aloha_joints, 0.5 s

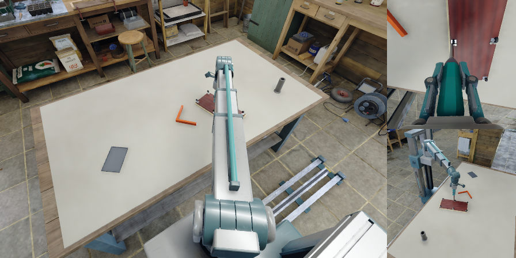R joints 37 87 125 125 1 -88 -52, 615 -420 143, -2 3 -100, 26 -97 -3, 28. Torso joints 680. Base. Camera 17 130 902, 51 -33 -79, -54 -84 0
[0.645, 1.515, 0.125, 0.125, 0.019, -1.537, -0.907, 0.29, 0.680, 0.000, 0.000, 0.000]

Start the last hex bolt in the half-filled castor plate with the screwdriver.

[0.645, 1.507, 0.126, 0.126, 0.018, -1.531, -0.907, 0.00, 0.680, 0.000, 0.000, 0.000]
